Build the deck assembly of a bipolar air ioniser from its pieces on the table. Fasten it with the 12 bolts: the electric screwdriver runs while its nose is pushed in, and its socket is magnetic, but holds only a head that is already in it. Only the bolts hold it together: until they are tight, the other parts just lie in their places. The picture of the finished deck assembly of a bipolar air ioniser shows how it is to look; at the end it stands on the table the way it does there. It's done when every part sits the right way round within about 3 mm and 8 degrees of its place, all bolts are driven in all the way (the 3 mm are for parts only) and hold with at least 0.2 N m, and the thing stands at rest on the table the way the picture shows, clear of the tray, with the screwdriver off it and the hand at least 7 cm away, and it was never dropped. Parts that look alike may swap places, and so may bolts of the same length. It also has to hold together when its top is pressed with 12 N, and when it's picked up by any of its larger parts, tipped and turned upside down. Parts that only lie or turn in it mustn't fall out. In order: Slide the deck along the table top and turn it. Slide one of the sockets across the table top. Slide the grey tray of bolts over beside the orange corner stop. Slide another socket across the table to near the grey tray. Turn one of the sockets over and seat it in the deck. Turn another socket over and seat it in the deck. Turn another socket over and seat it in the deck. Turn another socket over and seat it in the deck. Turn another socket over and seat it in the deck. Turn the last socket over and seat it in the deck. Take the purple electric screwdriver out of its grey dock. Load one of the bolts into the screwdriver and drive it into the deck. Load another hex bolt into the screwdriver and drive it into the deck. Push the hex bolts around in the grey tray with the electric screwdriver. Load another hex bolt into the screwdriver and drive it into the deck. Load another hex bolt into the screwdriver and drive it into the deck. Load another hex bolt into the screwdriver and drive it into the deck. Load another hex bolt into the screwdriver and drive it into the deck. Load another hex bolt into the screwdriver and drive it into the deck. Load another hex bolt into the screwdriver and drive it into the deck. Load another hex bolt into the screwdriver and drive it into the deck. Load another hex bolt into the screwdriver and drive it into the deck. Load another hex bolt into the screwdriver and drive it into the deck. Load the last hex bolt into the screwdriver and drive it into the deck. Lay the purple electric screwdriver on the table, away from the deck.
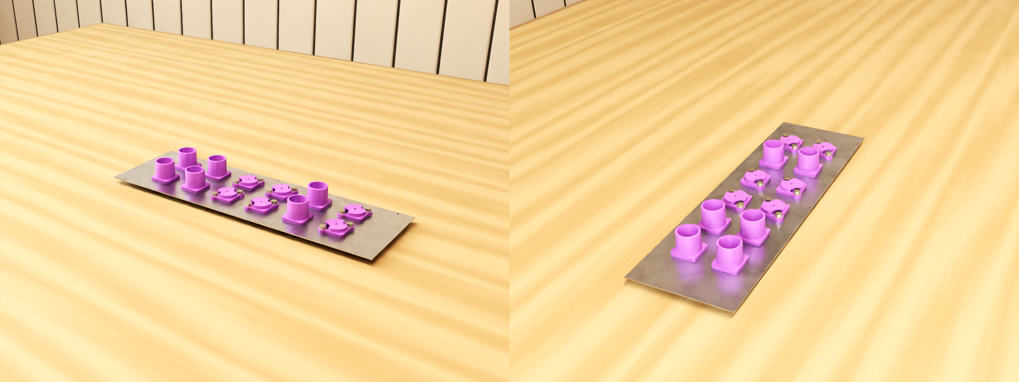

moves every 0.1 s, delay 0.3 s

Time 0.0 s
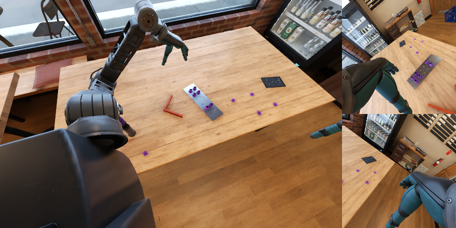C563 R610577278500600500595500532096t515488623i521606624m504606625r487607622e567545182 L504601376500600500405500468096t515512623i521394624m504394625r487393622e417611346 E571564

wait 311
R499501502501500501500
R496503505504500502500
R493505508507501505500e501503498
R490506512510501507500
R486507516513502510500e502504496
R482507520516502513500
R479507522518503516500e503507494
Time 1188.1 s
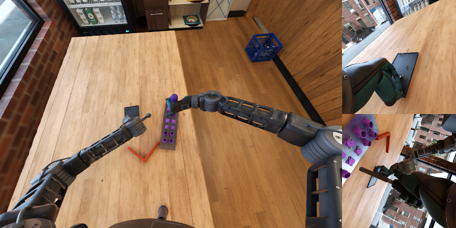C565 R494627329433529568429501429000t566595579i521530572m505527565r488529563e608579261 L443676315505600507581500442000t518462606i520449607m507456568r490460560e388628242 E507566

L500478500501506498500r500499498
L497478501501512496500m500499498r500499498
L497487502501518494500r500499499
L497493501501522493500m500499499r500499499
L497495501501523492500
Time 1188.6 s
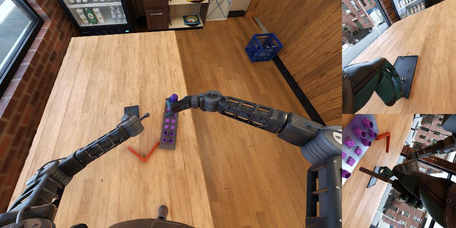C565 R494627329433529568429501429000t566595579i521530572m505527565r488529563e607579261 L443669315509599507575498434000t518461606i520449607m507456564r490458556e384625241 E507566

L497496502502523492500e470467490
L498497502502524492500
L497497502502524492500
L497496502501523492500
L497496503501523492500
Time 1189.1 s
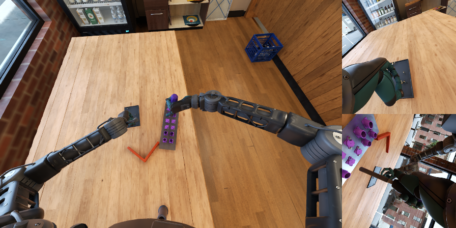C565 R494627329433529568429501429000t566595579i521530572m505527565r488529563e607579261 L442667316524597502540492409000t518461606i520449607m507455563r490457556e368609236 E507566

L498497503502523492500
L497497502501523491500
R499499500 L497497502501523491500
R491494499501500503500 L497496504500522491500
R481487497503499507500 L497496504499520490500
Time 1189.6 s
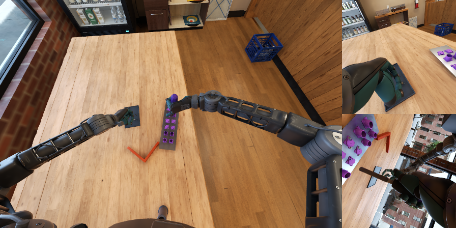C565 R494627329433529568429501429000t566595579i521530572m505527565r488529563e608579261 L442665316537593490496491400000t518461606i520449607m507455563r490457556e360594234 E507566

R472483494504498511500 L496496504497518489500
R464483493505498513500 L496497504495517487500e507519503
R459487492506499513500 L497497504493516485500
R455492490506499513500 L497498503489514483500
R453497490505498513500 L497496505487510482500
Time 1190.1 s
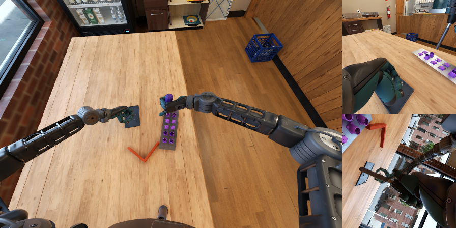C565 R482620327428515568431495428000t566595579i521530572m505527565r488529563e603589262 L440663318547584472459493409000t518461606i520449607m507455563r490457556e360594237 E507566

R452500492505498513500 L497497505485507483500
R455502493505499512500 L496498503483505483500
R458505494503500509500 L497498503481503484500
R465507496502500506500 L497499503482503485500
R476508500 L498500503483503486500
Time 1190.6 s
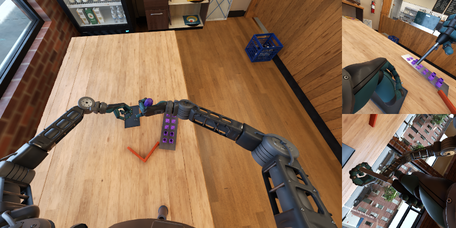C565 R457617323426490566435487425000t566595579i521530572m505527565r488529563e583610262 L439660318563554445441488420000t518461606i520449607m507455563r490457556e370608243 E507566

R486506502 L499500502487502489500
R495503502 L500500501494501494500
R499501500
R500500500
hold
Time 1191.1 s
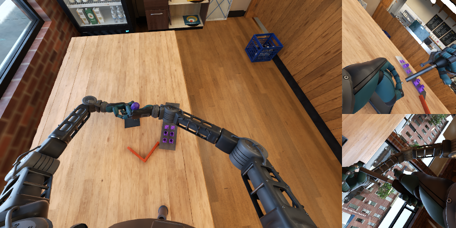C565 R445620322426484566436485425000t566595579i521530572m505527565r488529563e571616262 L438658319569523432434482427000t518461606i520449607m507455563r490457556e379615250 E507566

hold
hold
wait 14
Lt501496498i500505497
hold
hold
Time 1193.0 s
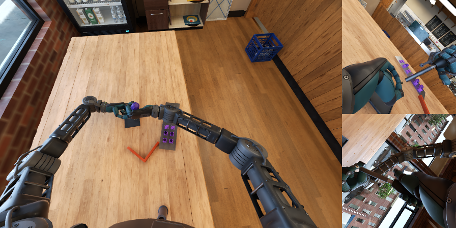C565 R445620322426484566436485425000t566595579i521530572m505527565r488529563e571616262 L438658319569524432434482427000t518461606i520449607m507455563r490457556e379615250 E507566

hold
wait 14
R499501501 L500500500502498501500t500496499
R498502501 L499499500504496502500
R497503501 L498499500504496503500
L499500500504496503500t500496498
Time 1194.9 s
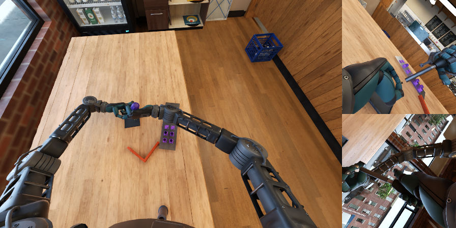C565 R445620322426484566436485425000t566595579i521530572m505527565r488529563e571616262 L438658319570524432435482426000t518461606i519449607m507455563r490457556e379615250 E507566

L500500501
R500500500
hold
hold
hold
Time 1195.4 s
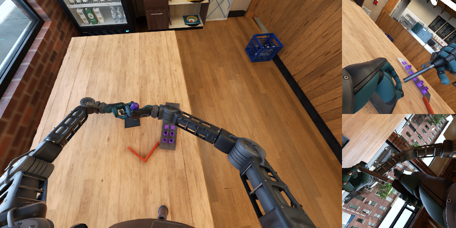C565 R444621323426484566436485425000t566595579i521530572m505527565r488529563e570616262 L438658319572531438440484422000t518461606i519449608m507455563r490457556e376613246 E507566

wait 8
R499501501 L500500500501500500500
hold
R499501501
R499501501
Re499496502
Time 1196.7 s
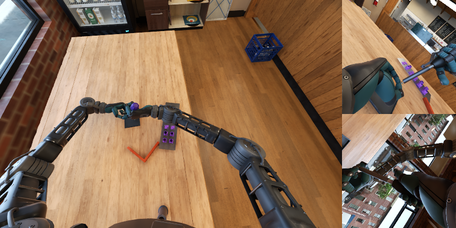C565 R444622323426484566436485425000t566595579i521530572m505527565r488529563e569616262 L438658319572531439440485421000t518461606i519449608m507455563r490457556e376614246 E507566

R499500500
Li501506496
hold
hold
R499499500 L500499500500499500500
